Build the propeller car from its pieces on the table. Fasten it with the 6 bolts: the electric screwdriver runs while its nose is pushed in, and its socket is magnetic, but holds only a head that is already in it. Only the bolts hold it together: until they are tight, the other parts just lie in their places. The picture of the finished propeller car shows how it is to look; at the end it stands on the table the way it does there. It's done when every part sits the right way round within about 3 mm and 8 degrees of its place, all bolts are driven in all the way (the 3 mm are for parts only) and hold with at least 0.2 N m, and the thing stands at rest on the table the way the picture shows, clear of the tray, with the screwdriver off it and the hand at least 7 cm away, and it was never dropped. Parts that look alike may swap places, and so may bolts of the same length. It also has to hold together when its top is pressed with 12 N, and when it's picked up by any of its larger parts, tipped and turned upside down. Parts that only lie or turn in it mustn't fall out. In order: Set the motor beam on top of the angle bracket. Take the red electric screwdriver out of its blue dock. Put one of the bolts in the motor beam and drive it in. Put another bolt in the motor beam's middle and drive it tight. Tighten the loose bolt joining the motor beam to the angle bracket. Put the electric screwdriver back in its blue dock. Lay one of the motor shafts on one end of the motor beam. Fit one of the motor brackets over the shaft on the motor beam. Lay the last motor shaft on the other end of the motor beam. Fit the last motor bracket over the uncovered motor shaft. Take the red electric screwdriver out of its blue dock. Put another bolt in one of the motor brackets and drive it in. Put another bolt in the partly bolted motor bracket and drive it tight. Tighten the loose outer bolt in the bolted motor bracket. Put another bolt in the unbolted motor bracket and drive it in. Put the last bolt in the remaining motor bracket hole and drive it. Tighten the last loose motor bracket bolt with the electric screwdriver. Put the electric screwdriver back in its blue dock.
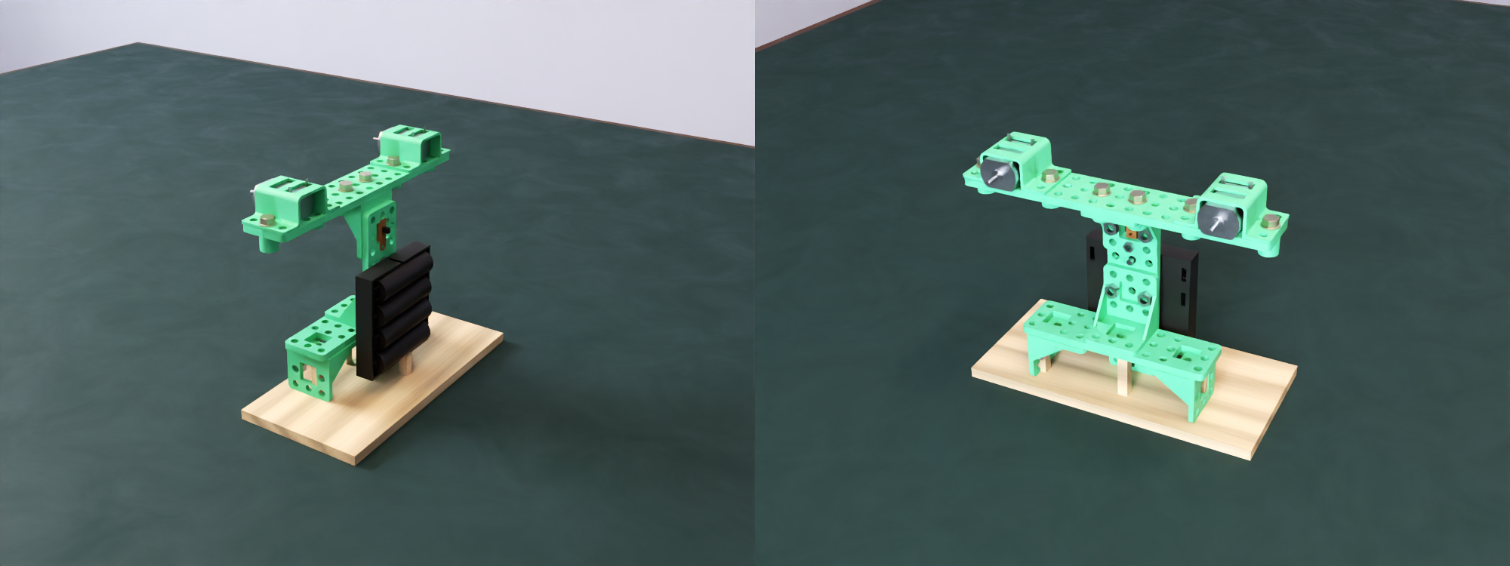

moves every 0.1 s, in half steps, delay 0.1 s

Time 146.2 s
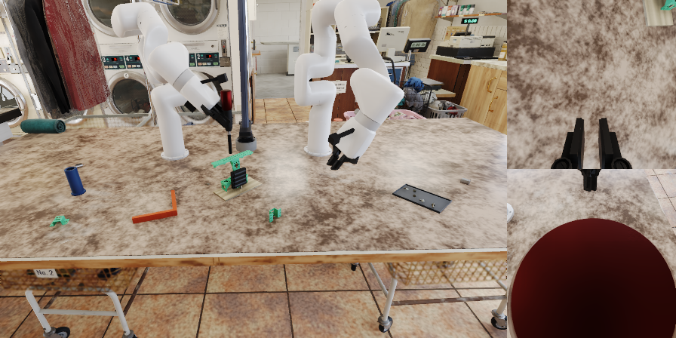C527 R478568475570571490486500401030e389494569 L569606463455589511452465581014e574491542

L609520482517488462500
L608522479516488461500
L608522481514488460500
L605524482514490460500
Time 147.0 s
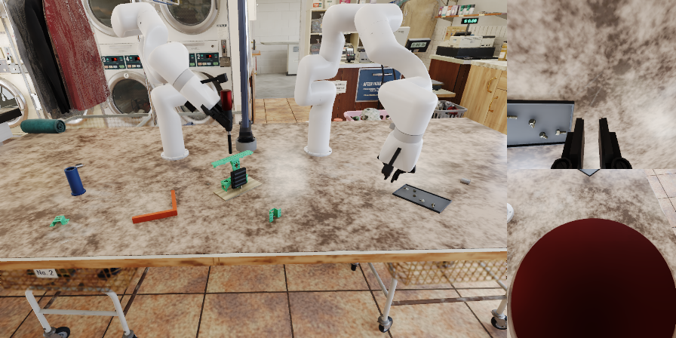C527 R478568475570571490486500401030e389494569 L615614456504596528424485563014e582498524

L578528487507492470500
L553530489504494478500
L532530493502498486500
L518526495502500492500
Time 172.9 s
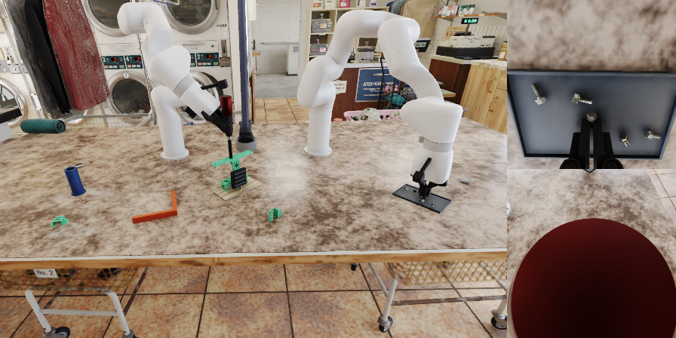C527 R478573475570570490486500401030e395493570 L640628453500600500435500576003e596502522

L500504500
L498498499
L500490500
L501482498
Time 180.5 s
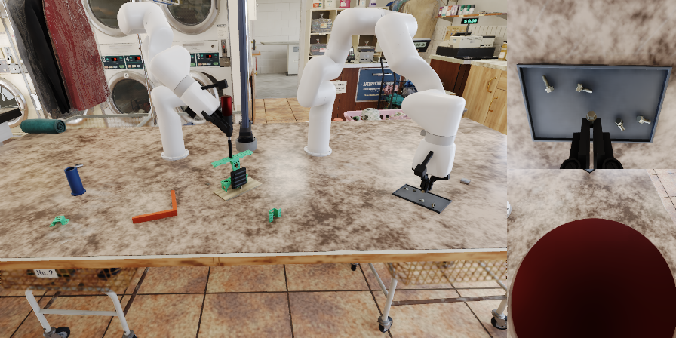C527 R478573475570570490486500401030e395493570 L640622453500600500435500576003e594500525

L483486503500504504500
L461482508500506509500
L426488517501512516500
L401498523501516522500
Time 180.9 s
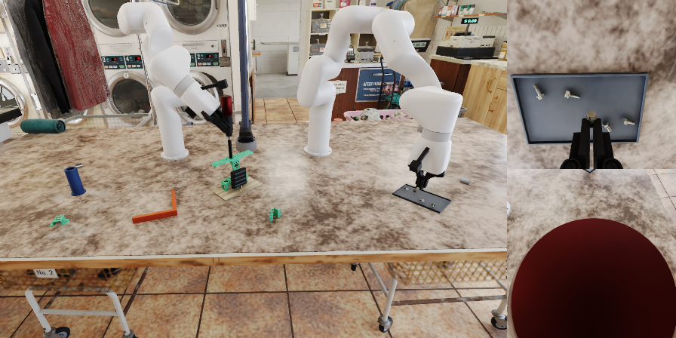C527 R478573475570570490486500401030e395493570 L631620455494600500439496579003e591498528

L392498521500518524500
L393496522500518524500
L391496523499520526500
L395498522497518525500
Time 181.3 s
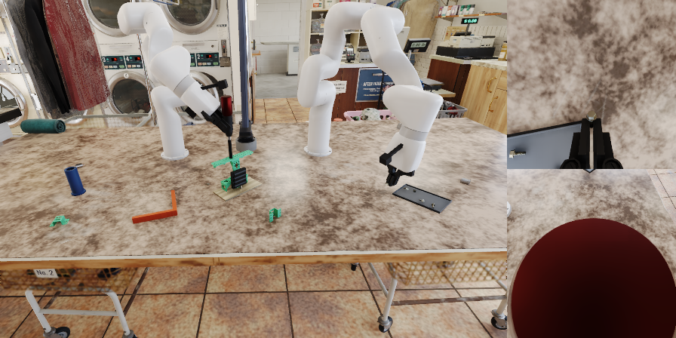C527 R478573475570570490486500401030e395493570 L608619459477597502452487587003e585495533

L394496520497518525500
L390494520497518525500
L389492522496518527500
L393494522495516526500
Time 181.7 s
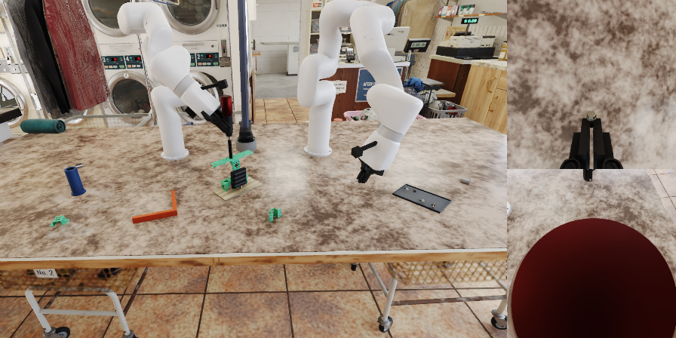C527 R478573475570570490486500401030e395493570 L585618464460592504467482592003e580493536

L393494523495516526500
L394496524493516525500
L390498524493516525500
L395500522493514525500
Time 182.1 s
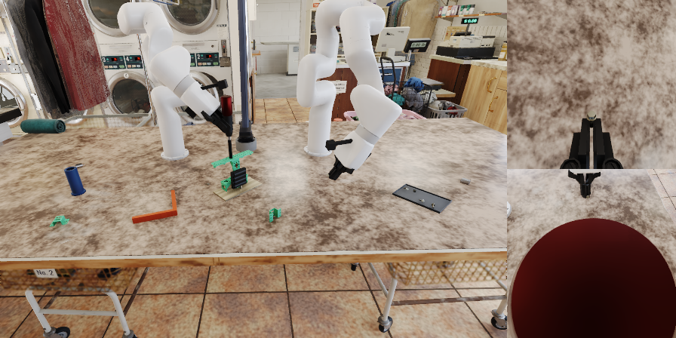C527 R478573475570570490486500401030e395493570 L562617469445583505482482597003e576492539

L397500523492514527500
L398498521490514526500
L394498524490514526500
L393496522488512525500
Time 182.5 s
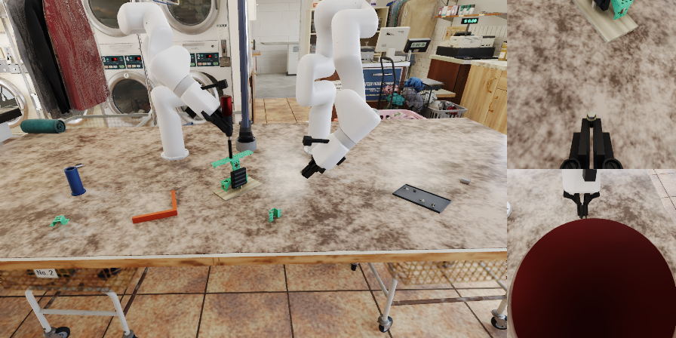C527 R478573475570570490486500401030e395493570 L540617473431572507495486599003e574492537

L393496523488512525500
L393496522488512525500
L400496520489510524500
L403496519489508524500e506510468
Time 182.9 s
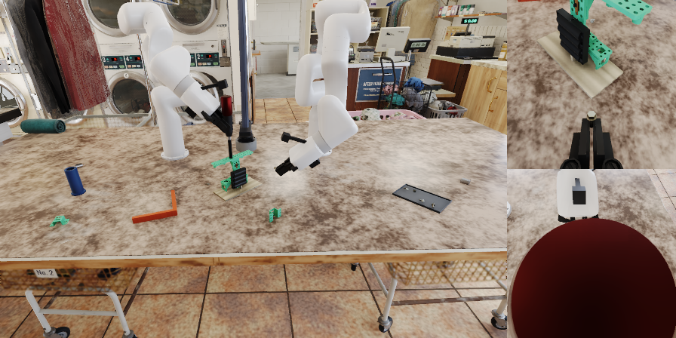C527 R478573475570570490486500401030e395493570 L517616478420559509506494600003e573494533

L416496514492506518500
L431498510493504515500
L447498506496504509500
L459500508
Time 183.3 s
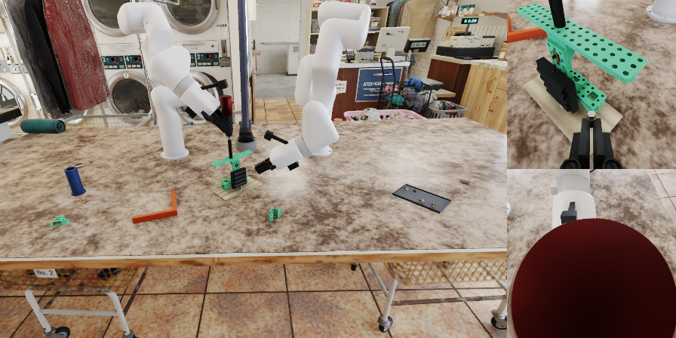C527 R478573475570570490486500401030e395493570 L503616480414551509510499599003e574495528

L465500504
L470502504
L472502503
L479502503
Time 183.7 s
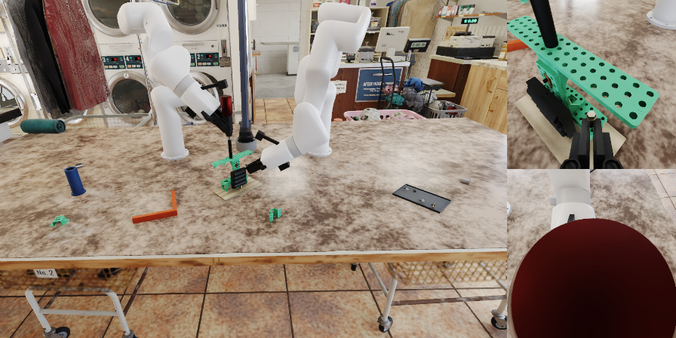C527 R478573475570570490486500401030e395493570 L495616482414550510511500599003e573497525

L484500501
R499502502 L490502502
L496506500
L500510500
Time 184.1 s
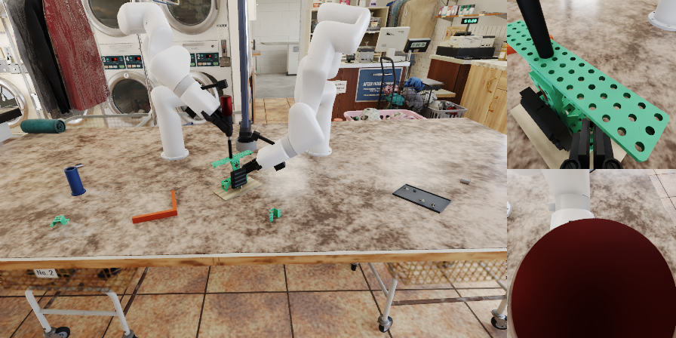C527 R478573475570570490486499401030e395493571 L493616482414550510511500599003e573497523

L502512501
R499504502 L504510502
L503508503
L503510503
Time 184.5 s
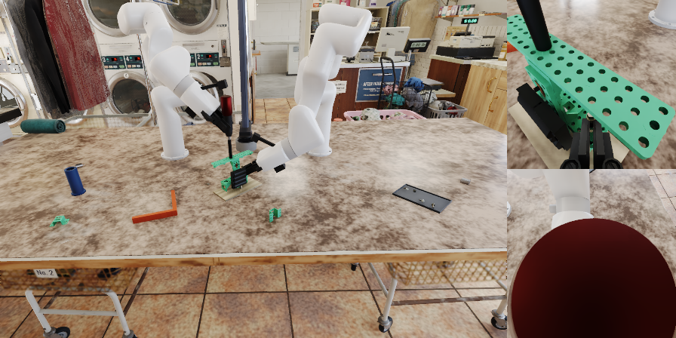C527 R478573475570570490486499401030e395493571 L493618482414550509511500599003e573498522

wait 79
R500502500
R501502498499500502500
R503500499
R503494499
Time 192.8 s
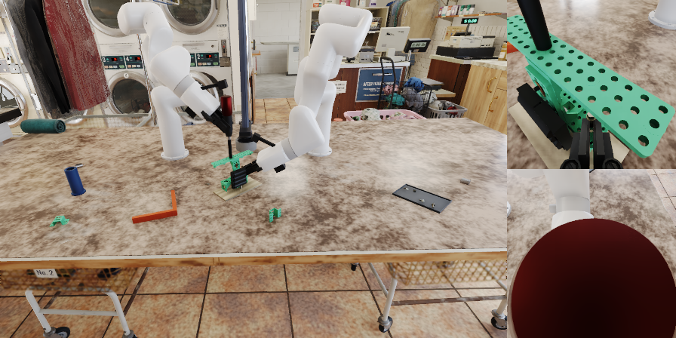C527 R478573475570571490486499401030e395493571 L493618482413549509511500599003e573498522

R503490499
R501484498
R501478498 L503508503
R501480498 L501504503
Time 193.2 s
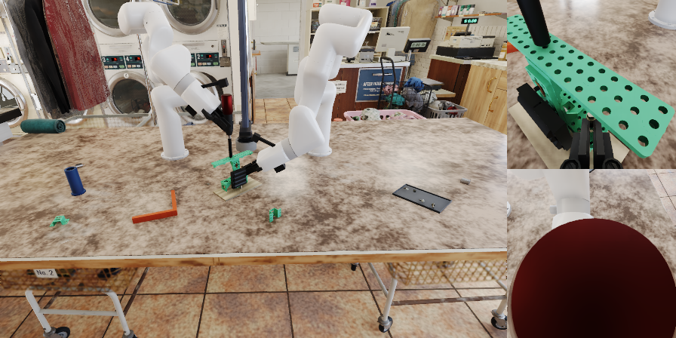C527 R478571475570571489486499401030e395494572 L493618482413549509511500599003e573498522

R500480500 L499498502
R500476500 L499494502
R500470500 L502492501
R501464498 L507494499
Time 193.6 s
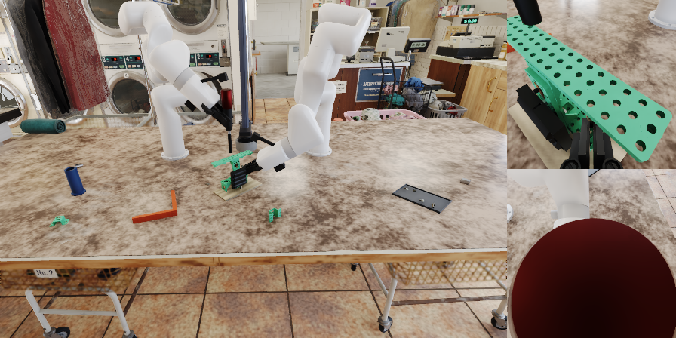C527 R478567475570571489486499401030e395494573 L493617482414550509511500599003e573497523

R501456498 L516498499
R500456500 L528498495
R499462502 L541496492
R497472501 L546494486499500502500
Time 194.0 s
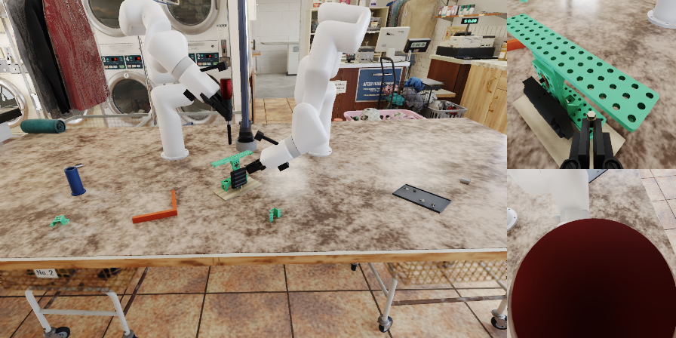C527 R478558475570571489486499401030e394495576 L499616481414550509510500599003e573496526

R498482499 L541490477500498504500
L522478446500494509500
R500496500 L501464421500492515500
L481452421501492518500
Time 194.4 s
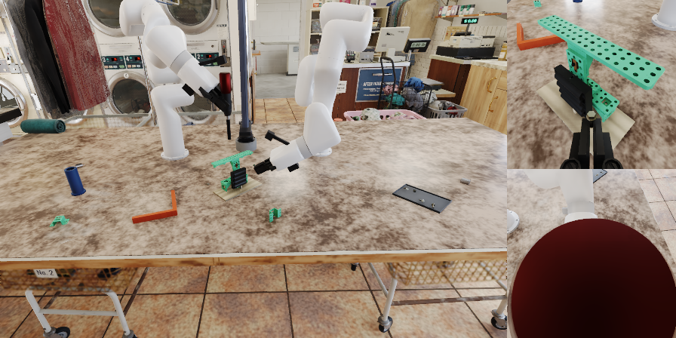C527 R478555475570571489486499401030e394496577 L504613473412546506508501600003e575496526

L470444440501490518500
L456438476501488518500
L448438509500488520500
L443450542500490520500
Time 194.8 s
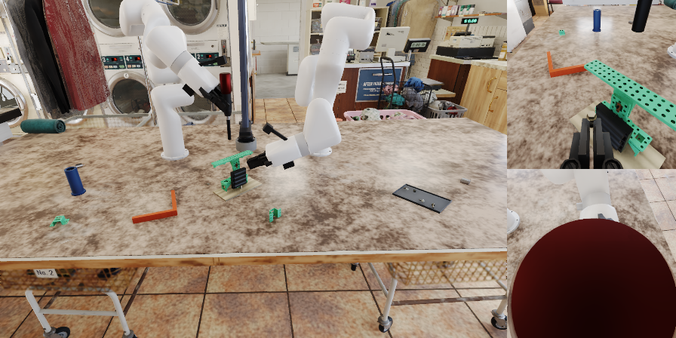C527 R478556475570571489486499401030e394496577 L495599465406533499499500600003e575496527

L446460555501492518500
L453472551500494513500
L462478535500496509500
L475488517500498504500
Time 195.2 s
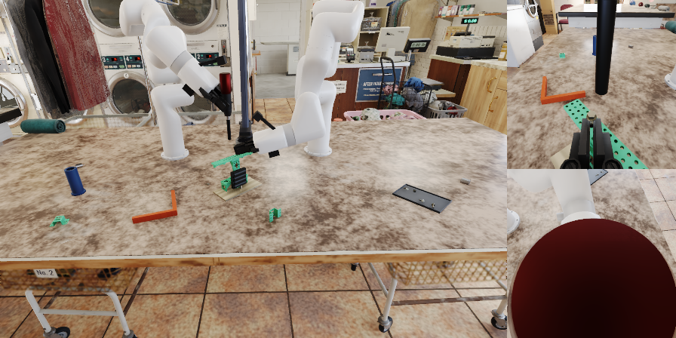C527 R478556475570571489486499401030e394496577 L485592474403523495495500600003e569493535

L486494507
L493496501
L497498501
hold
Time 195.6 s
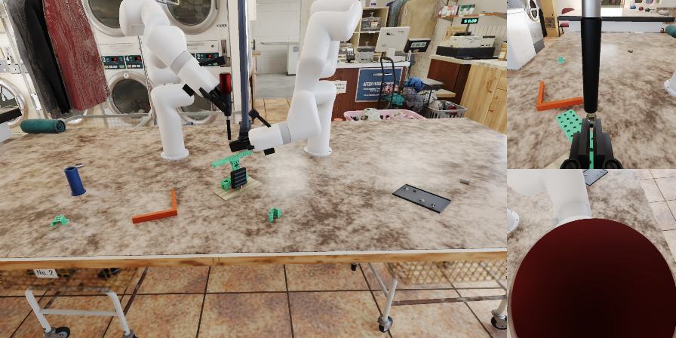C527 R478556475570571489486499401030e394496577 L483591475403523495494500600003e569493536

hold
L500500500
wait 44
L500498500
L500496500
L500494500
L503492499
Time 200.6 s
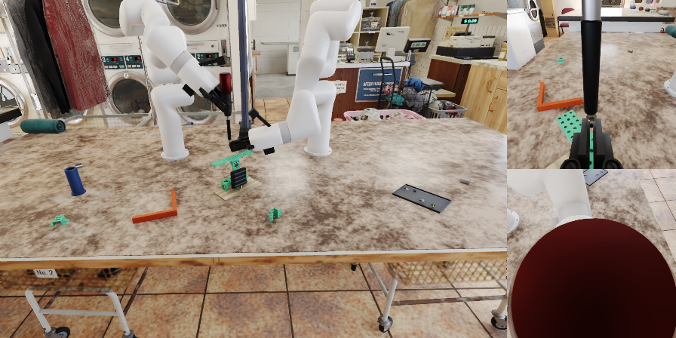C527 R478556475570571489486499401030e394496577 L483591475403523495494500600003e568492537

L501492498
hold
L496496498
L496498500
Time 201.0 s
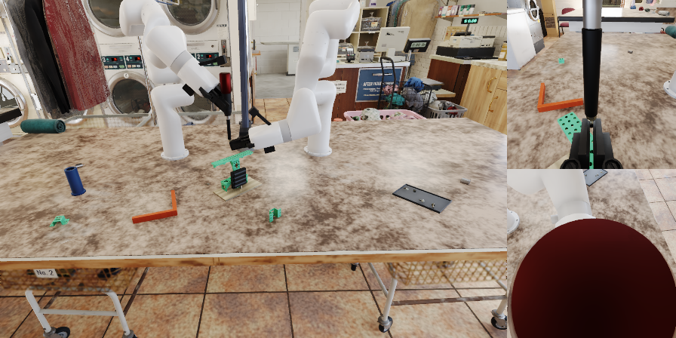C527 R478555475570571489486499401030e394496577 L483590475403523495494500600003e568492538

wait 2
L501498498
hold
L503498499
hold
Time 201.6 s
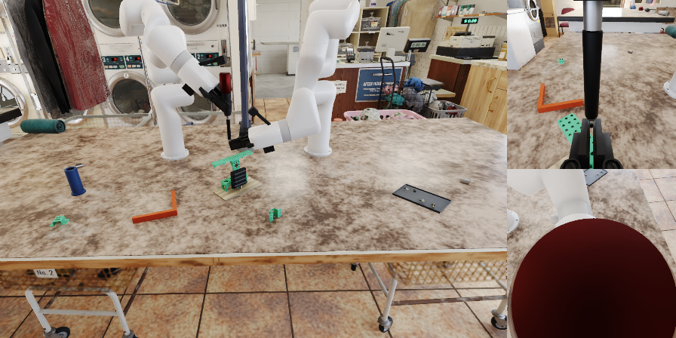C527 R478555475570571489486499401030e394496577 L483590475403523495494500600003e568492538

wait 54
L500498500
hold
L498494499
R500500500 L499492497
L498490499499500502500
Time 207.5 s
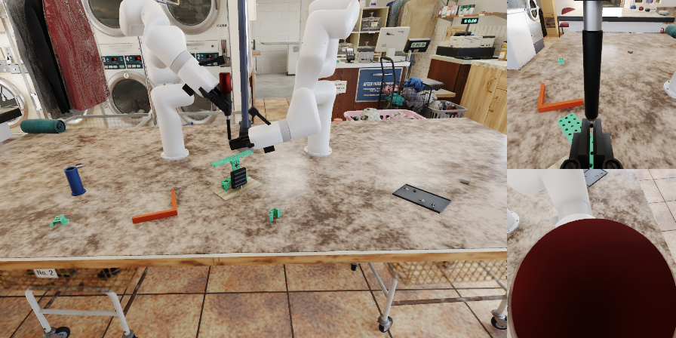C527 R478555475570571489486499401030e394496577 L483589475403523494494500600003e567492539

L500490500
hold
L500494500
L500496500
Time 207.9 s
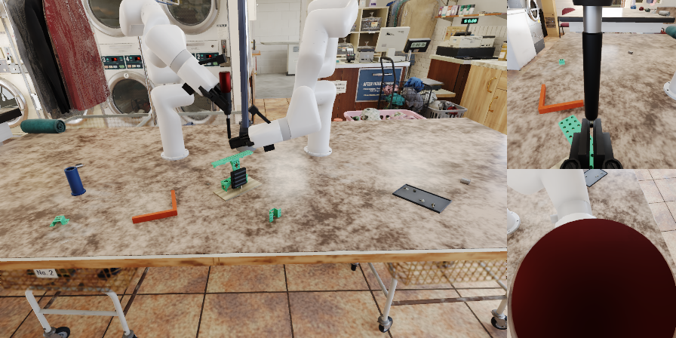C527 R478555475570571489486499401030e394496577 L483588474403523494494500600003e567492540

hold
L498496499
L500494500
hold
hold
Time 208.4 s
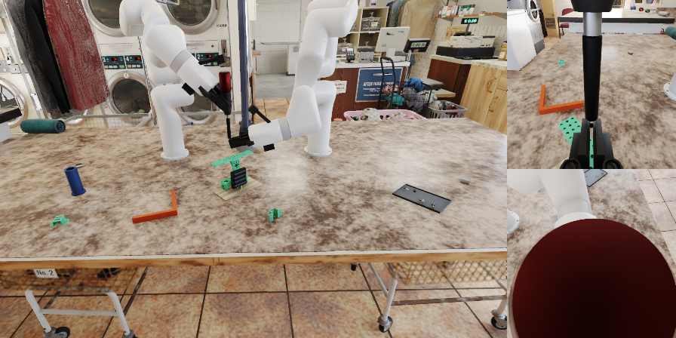C527 R478555475570571489486499401030e394496577 L483588475403523494494500600003e567492541

hold
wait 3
L500500500
L500502500
L500502500
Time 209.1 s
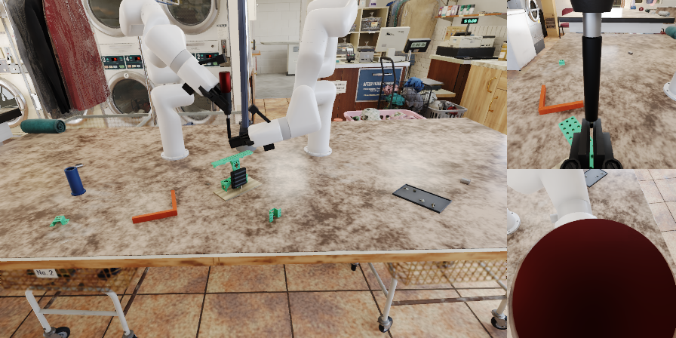C527 R478555475570571489486499401030e394496577 L483588475403523494494500600003e567492541

hold
hold
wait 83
L500498500500500500514
L500500500500500500506
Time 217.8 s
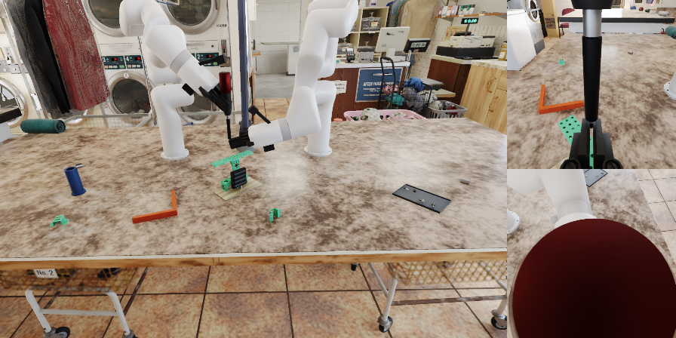C527 R478555475570571489486499401030e394496577 L483588475403523494494500600003e567492540

hold
R502504501 L506504501
R501506498 L513502501
R500516500 L529506498503498499500
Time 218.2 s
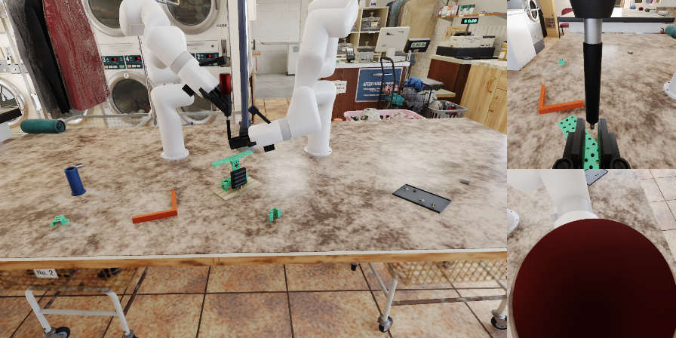C527 R478557475570571489486499401030e394495577 L484589475403523495494500600012e567492540

R498524499 L550508497509496495500
R498530499 L573516494518494489500
R498534499 L589518488525490483500
R498534499 L599522486532488477500
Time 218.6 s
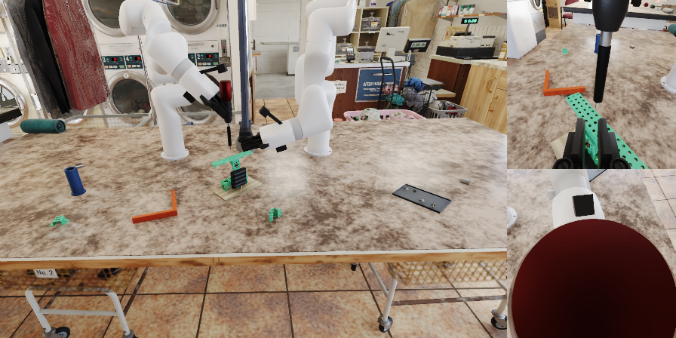C527 R478562475570571490486499401030e394495575 L496591473405529493490492599012e566491544

R500528500 L602522485536486475500
R500520500 L609526482537484473500
R500510500 L608526481537484473500e497500503
R500504500 L604522479536482475500
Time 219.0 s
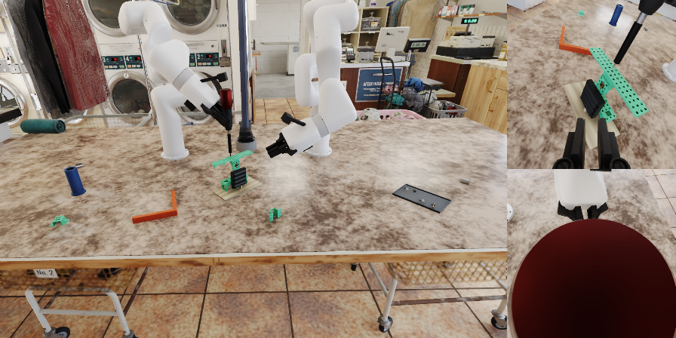C527 R478568475570571489486499401030e395494573 L521596470414550493474468591012e565491549

L601522480534480474500
R500500500 L606524480533476471500
L605524482532476473500
L608524481530474472500
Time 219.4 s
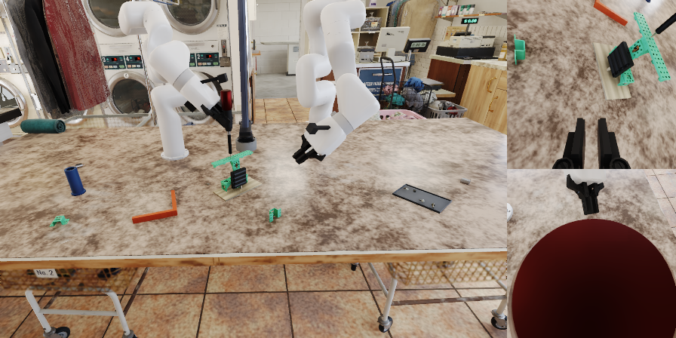C527 R478568475570571489486499401030e395494573 L540600466424565493455455577012e566491549

L612524481530474472500
L608520479528472473500
L608522479526470472500
L604520479524468471500
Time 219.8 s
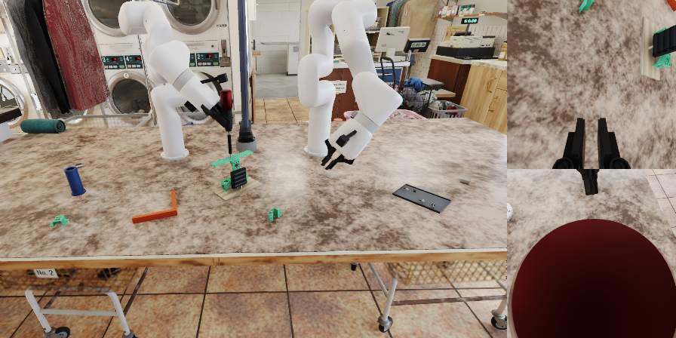C527 R478568475570571489486499401030e395494573 L566606462441581495430452552012e572491544

L606518480522468471500
L605518478520466472500
L607522477520466472500
L605524478518464471500
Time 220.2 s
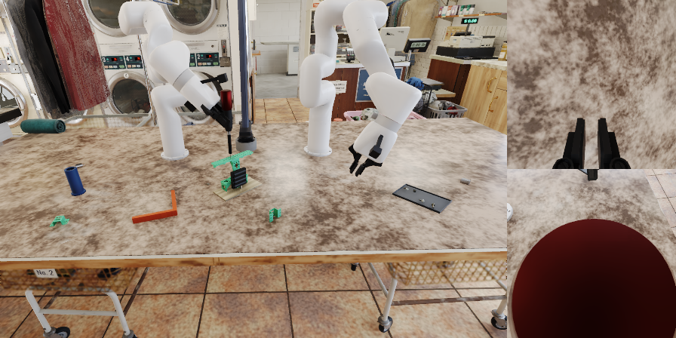C527 R478568475570571489486499401030e395494573 L589610458459591496411462525012e579492539

L606522476515464472500
L604520475513464471500
L607520477512462470500
L601520476507464470500
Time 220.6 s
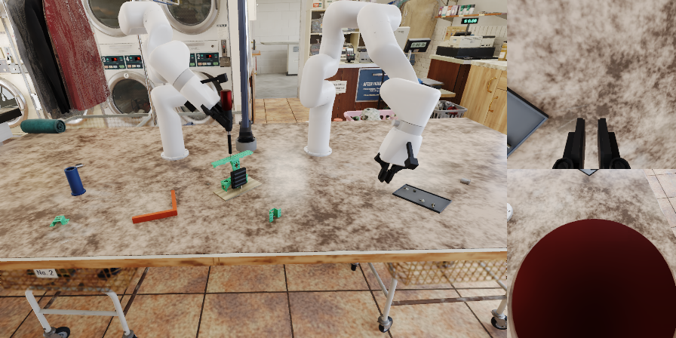C527 R478568475570571489486499401030e395494573 L611614453480598498402480496012e587495534

L600522480506466472500e538518474
L585524482506470477500
L568526485504474482500
L543528489502484486500
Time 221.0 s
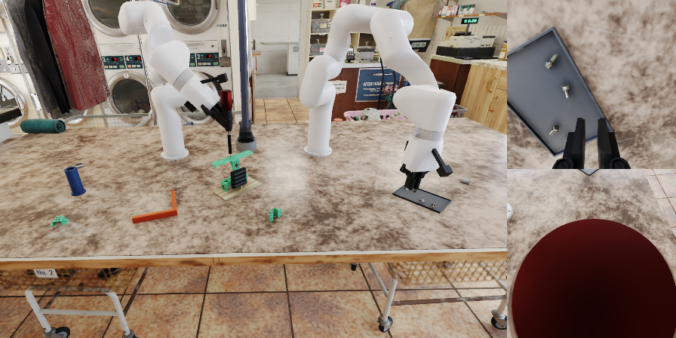C527 R478568475570571489486499401030e395494573 L629619450496600499404496474012e594499528

L527530495502490492500
L510524498500496496500
L504516502
L498508499
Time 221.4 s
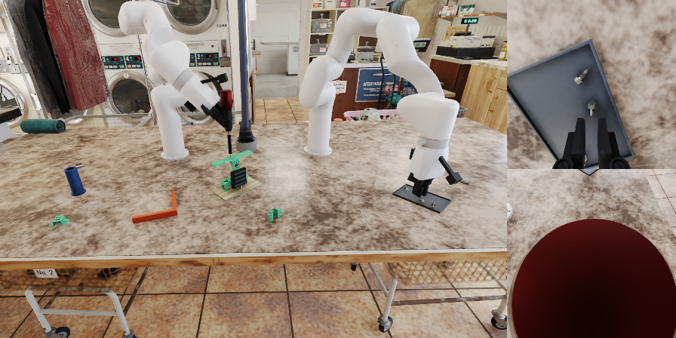C527 R478568475570571489486499401030e395494573 L633624449500600500405500469012e596501525

hold
L498502499
hold
hold
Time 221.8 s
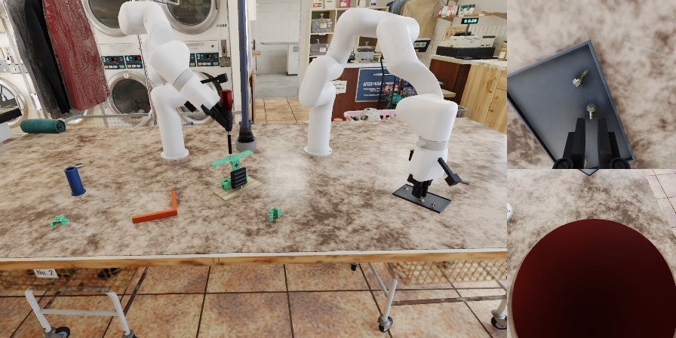C527 R478568475570571489486499401030e395494573 L633625449500600500405500469012e596501525

hold
hold
hold
hold
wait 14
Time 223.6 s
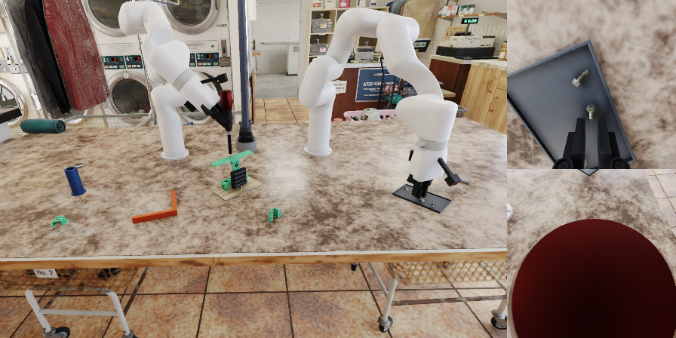C527 R478568475570571489486499401030e395494573 L633625449500600500405500469012e596501525

hold
hold
hold
hold
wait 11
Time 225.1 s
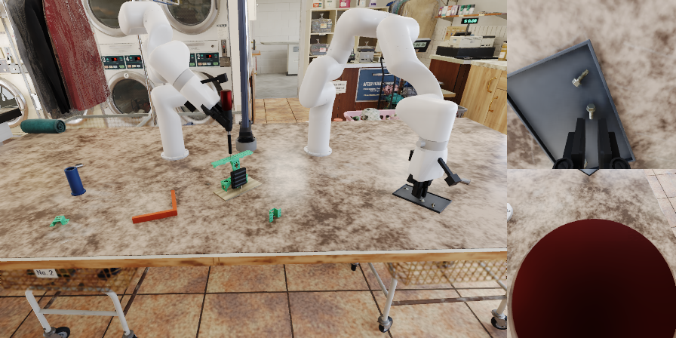C527 R478568475570571489486499401030e395494573 L633625449500600500405500469012e596501525

hold
hold
hold
hold
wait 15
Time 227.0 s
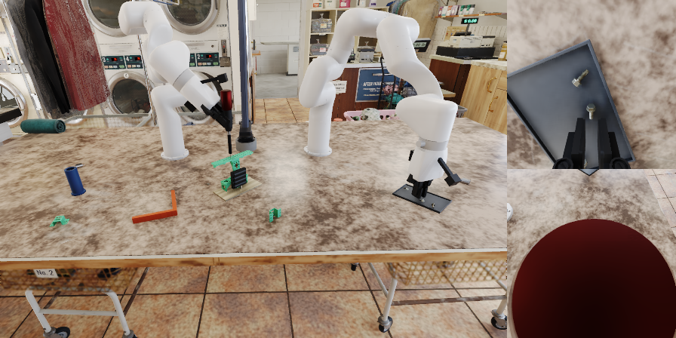C527 R478568475570571489486499401030e395494573 L633625449500600500405500469012e596501525

hold
hold
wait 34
R499500502
R499502502
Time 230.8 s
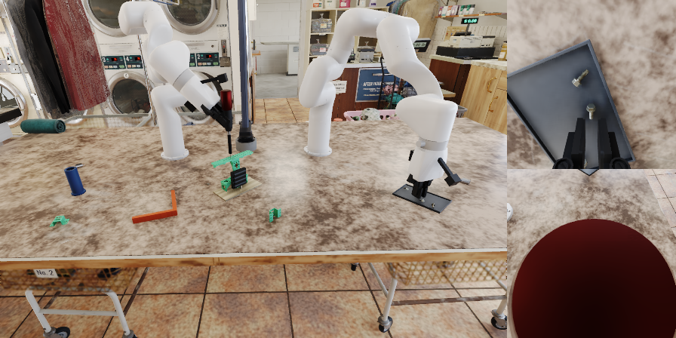C527 R478568475570571489486499401030e395494573 L633625449500600500405500469012e596501525

R499504502
R500504500
R500504500
R500502500
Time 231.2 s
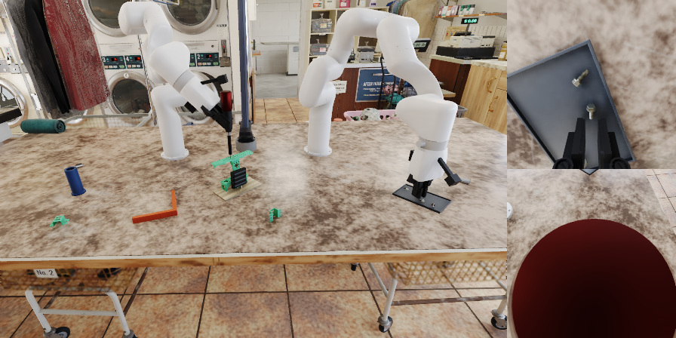C527 R478569475570571489486499401030e395494573 L633625449500600500405500469012e596501525

R500504500
R500504500
R500504500
R500502500
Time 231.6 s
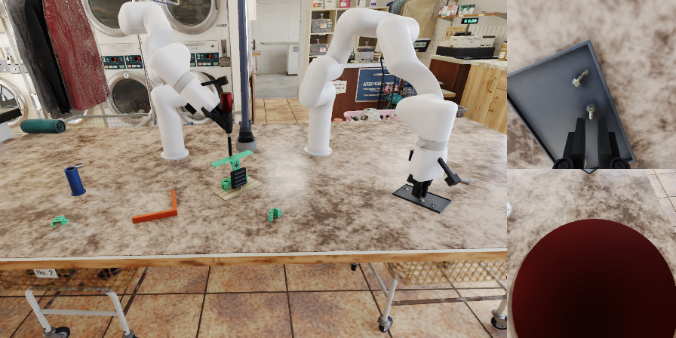C527 R478570475570571489486499401030e395494572 L633625449500600500405500469012e596501525

R500504500
R500504500
R500504500
R500504500
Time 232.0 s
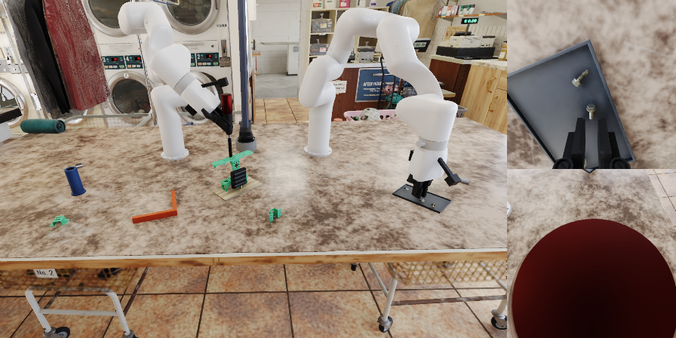C527 R478571475570571489486499401030e395494572 L633625449500600500405500469012e596501525

hold
hold
hold
hold
R500502500
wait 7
Re525500512
hold
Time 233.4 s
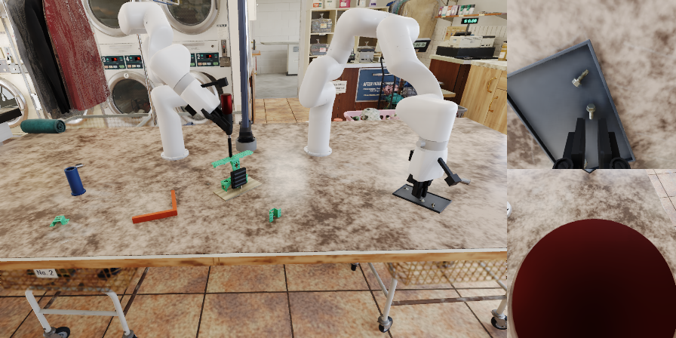C527 R478571475570571490486499401030e397494573 L633625449500600500405500469012e596501525

hold
hold
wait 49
L500502500
L500504500
